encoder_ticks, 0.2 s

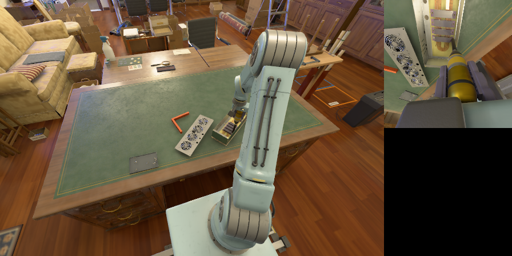R joints 30 37 2 105 -13 44 1, 506 -238 933, 0 0 -100, -63 -78 0, 33. Torso joints 540. Base. Camera 14 161 1524, 62 -20 -76, -30 -95 0
2387,2465,2072,3239,1898,2553,2054,33,540,0,0,2048

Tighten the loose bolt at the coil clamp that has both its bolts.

2384,2470,2070,3238,1898,2549,2058,0,541,0,0,2048
